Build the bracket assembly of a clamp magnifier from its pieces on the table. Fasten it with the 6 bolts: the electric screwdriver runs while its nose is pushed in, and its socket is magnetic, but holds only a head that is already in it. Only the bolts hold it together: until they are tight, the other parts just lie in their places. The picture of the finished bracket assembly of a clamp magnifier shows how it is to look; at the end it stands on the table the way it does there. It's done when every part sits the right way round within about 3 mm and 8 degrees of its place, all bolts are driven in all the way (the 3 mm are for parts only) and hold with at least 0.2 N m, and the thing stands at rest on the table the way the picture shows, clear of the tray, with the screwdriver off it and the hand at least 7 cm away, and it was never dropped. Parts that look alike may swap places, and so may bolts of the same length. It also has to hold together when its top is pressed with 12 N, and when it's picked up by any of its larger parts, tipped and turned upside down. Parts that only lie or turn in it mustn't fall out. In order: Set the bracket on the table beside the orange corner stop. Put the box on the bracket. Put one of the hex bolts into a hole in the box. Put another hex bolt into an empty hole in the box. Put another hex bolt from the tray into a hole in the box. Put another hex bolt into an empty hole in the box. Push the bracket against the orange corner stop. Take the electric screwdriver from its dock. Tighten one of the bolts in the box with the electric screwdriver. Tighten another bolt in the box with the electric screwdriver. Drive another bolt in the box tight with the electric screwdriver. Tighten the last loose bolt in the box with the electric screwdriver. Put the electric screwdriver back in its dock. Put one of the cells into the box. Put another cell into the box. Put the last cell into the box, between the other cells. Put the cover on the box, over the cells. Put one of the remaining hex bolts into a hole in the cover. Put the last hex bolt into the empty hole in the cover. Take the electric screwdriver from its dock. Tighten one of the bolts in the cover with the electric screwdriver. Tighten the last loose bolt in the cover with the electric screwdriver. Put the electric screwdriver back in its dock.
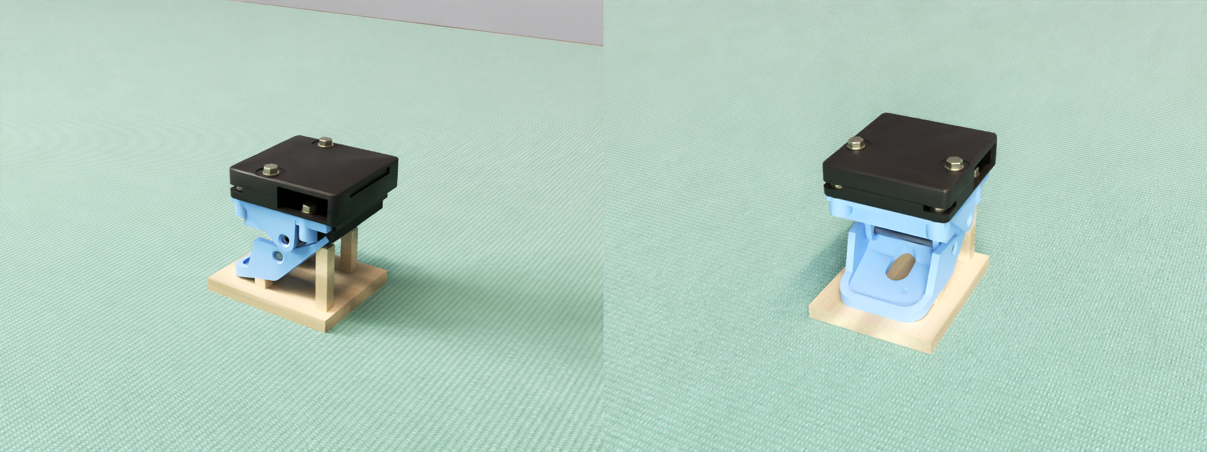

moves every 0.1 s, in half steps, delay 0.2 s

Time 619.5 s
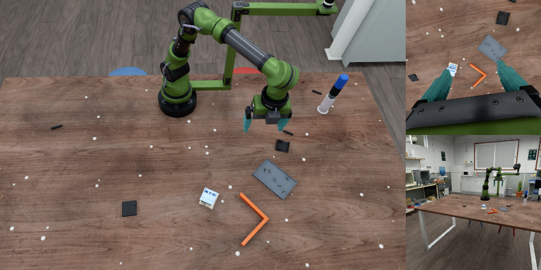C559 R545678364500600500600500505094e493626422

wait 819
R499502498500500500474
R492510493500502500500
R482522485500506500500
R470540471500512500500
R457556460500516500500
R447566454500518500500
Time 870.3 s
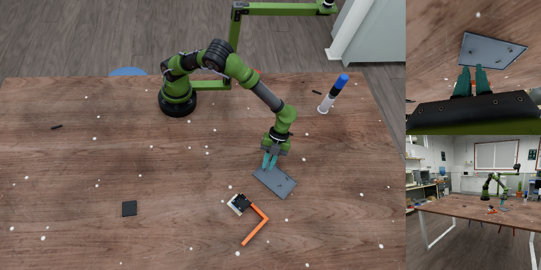C559 R562740360487589456596500471014e510643403

hold
hold
R500502500
R501504502494502501500
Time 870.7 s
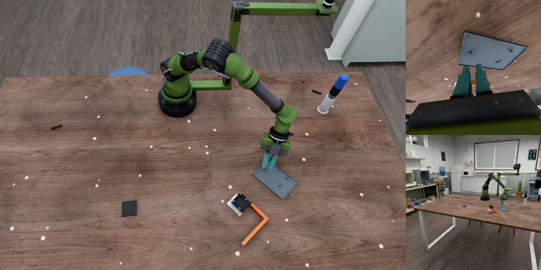C559 R562740360487589456596500471014e510643403

R499508503485504506500
R499516503472504511500
R500522504461504512500
R501524506459506513500
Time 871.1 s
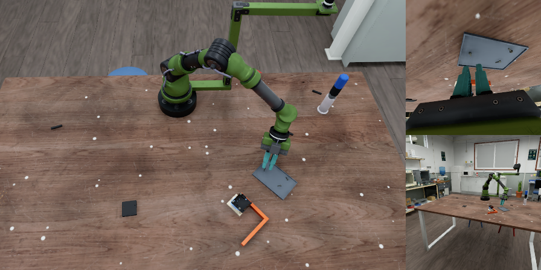C559 R562742360483585450595501469014e515645405

R500524504466506512500
R501520502479502507500
R501514502490500503500e513520495
R500510500
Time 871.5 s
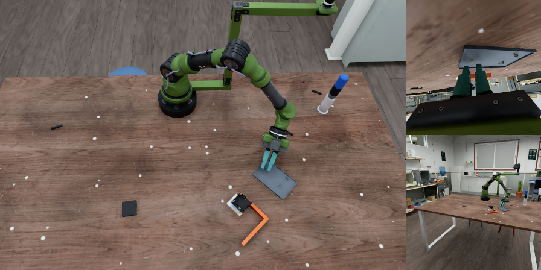C559 R562746361474568431594501466014e525650410

hold
R498502501500500500500e498502492
hold
hold
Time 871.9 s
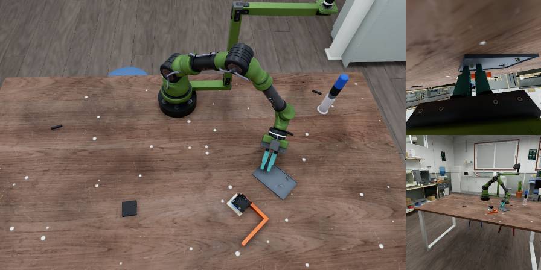C559 R562749361473565428594501466014e527653410

hold
hold
hold
hold
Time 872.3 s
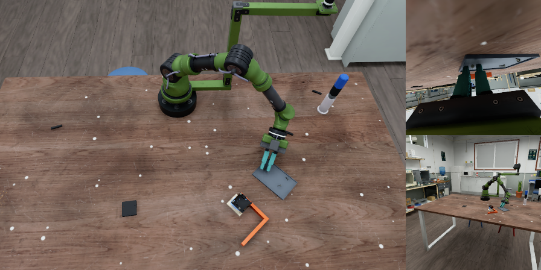C559 R562749361473564428594500465014e526653409

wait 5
R500500500500500500496
hold
R500500500500500500496
R500500500500500500505
hold
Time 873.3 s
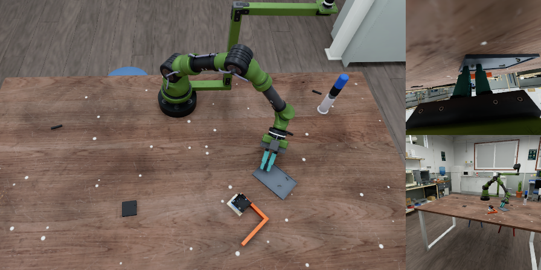C559 R562749361473564428594501465014e526653409

R500500500500500500505
hold
hold
R500500500500500500505
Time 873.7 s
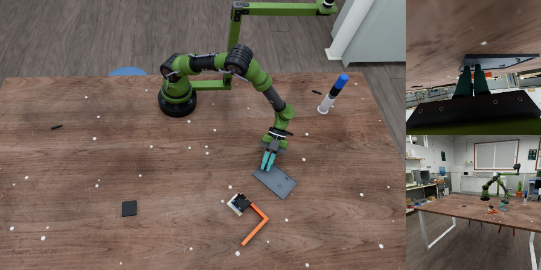C559 R562749361473564428594501465010e526653409

hold
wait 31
R500498500
R500494500
R500486500502498503500
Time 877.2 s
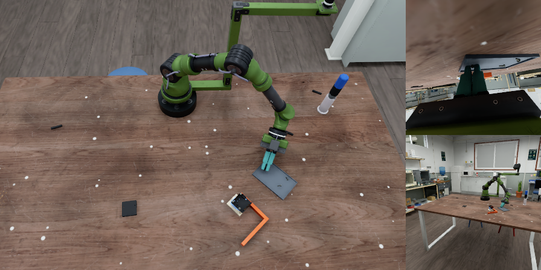C559 R562749361473564428594501465006e526653409

R500476496504494507500
R496472489511486516500
R491476480518474529500
R487480473526464538500
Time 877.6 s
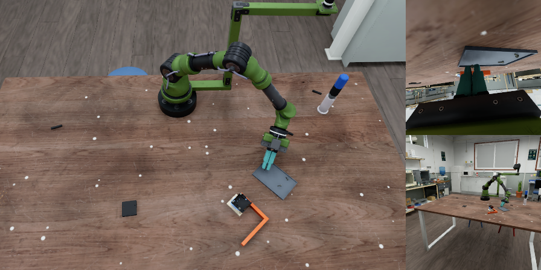C559 R562745360473565429595505469006e525651409

R485486469530458545500
R485490469531454547500
R485492469530452545500
R483490470532452544500
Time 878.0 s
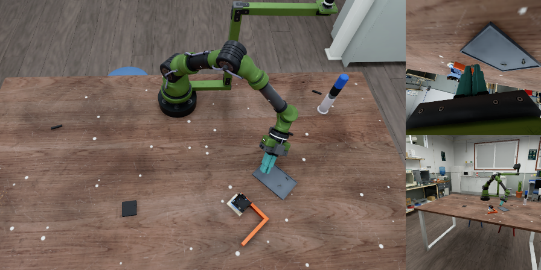C559 R559741354472570435593537500006e520648407

R483490470532452544500
R485490469532450542500
R483492470532450542500
R483492470531448540500
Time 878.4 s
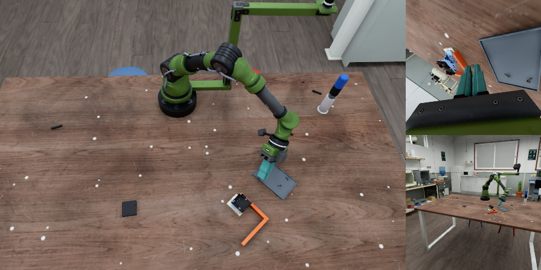C559 R555739348470576442569559541006e516647403

R483492470533448539500
R482490471532448537500
R483490473533446534500
R483492473533444534500
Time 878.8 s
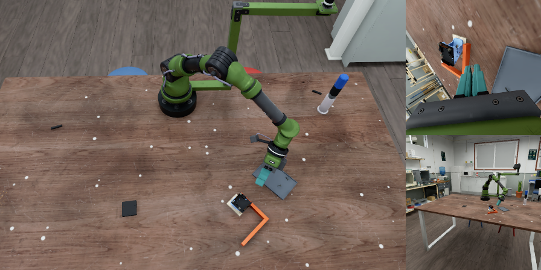C559 R551737341468581450523558579006e512647399

R482492471533444534500e482510476
R482490471534444532500
R480490472535442531500
R481492474534442529500
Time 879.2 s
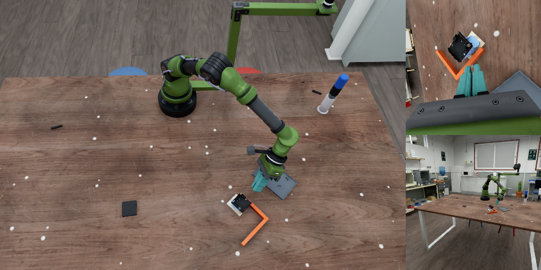C559 R548735335467584456481539590006e509648395

R481494474532444528500
R483500477526454522500
R489510485518466515500
R493516492510480510500
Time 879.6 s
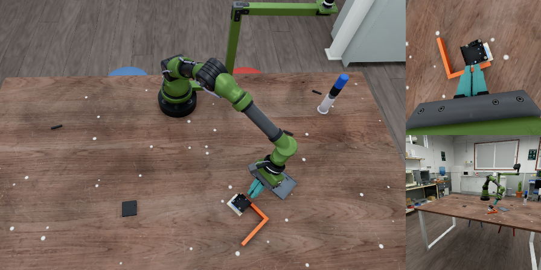C559 R544733330466587464439509579006e506650391

R497514495505492504500
R499510498
R500504500
hold
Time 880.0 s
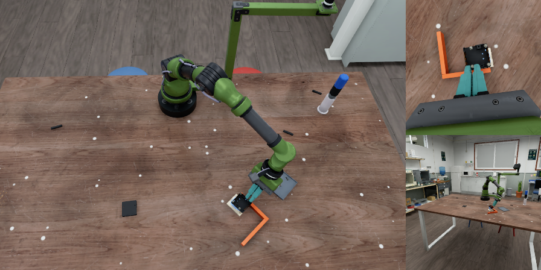C559 R542736328465587466430500571006e506653389

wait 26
R500502500
R501504502
R501506502502498499500
hold
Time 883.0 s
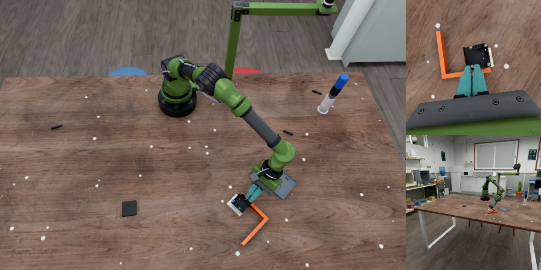C559 R543737328465587466430500571006e506653389

R500504500500500500500
R500504500
R500504500
R500504500
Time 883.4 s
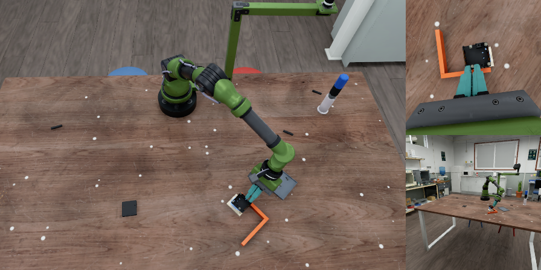C559 R543738328466588466429500571006e506653389

R500504500502500499500
R501502502503500496500
R501498502503500498500
R501498502504500503500
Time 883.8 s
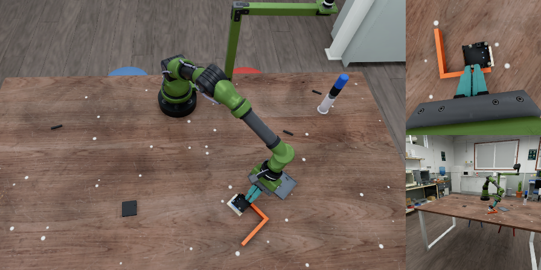C559 R543739328466588467429500571006e506654388

R500500500503500505500
R499502498498500505500
R499502498495500503500
R499502498494500501500
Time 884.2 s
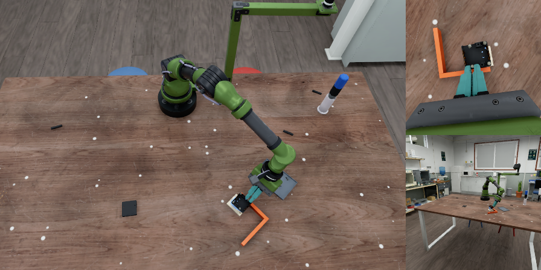C559 R543738328465588468429497571006e506654388

R500500500493500499500
R502498499495500496500
R502498499498500492500
R502498499502500492500
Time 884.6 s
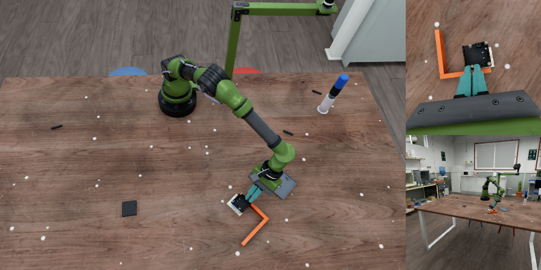C559 R543739328464586464429500571006e507654389

R500500500504500495500
R501500502507500501500
hold
R500502500500500504500
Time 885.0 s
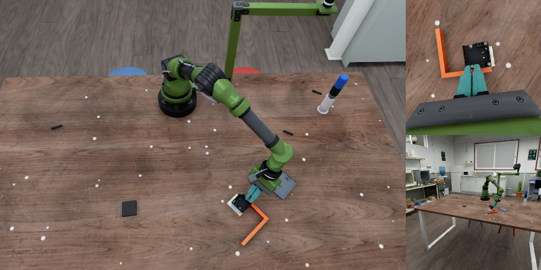C559 R543739328468588466430502571006e505653389

R497502499497500504500
hold
R500500500498500501500
hold
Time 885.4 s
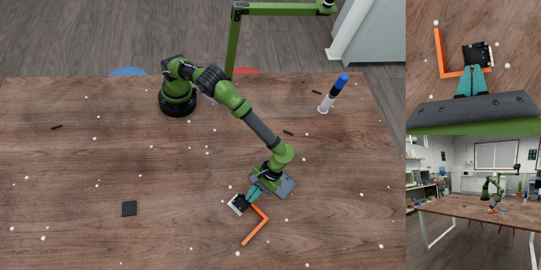C559 R543739328466588466430500571006e506654388

hold
hold
hold
hold
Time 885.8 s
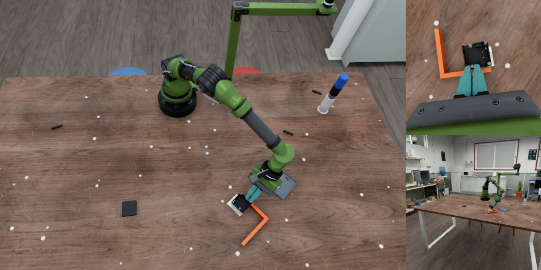C559 R543739328466587466430500571006e506654389

hold
hold
hold
hold
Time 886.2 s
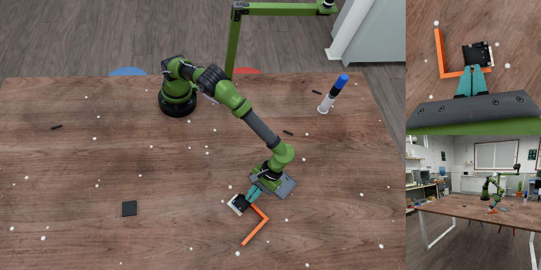C559 R543739328466587466430500571006e506654389

hold
hold
hold
hold
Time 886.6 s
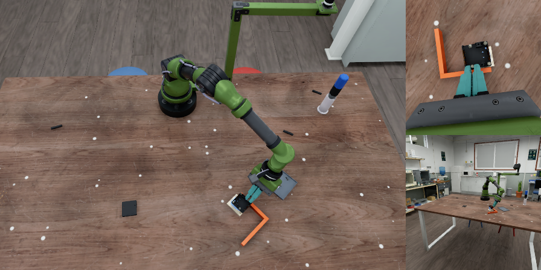C559 R543739328466587466430500571006e506654389

hold
hold
hold
hold
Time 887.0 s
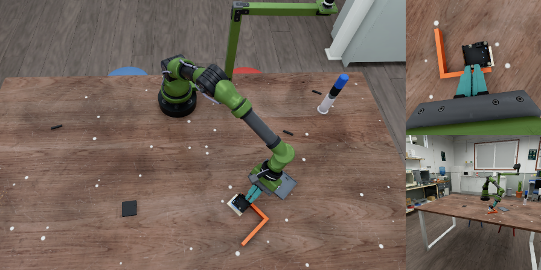C559 R543739328466587466430500571006e506654389

hold
hold
hold
hold
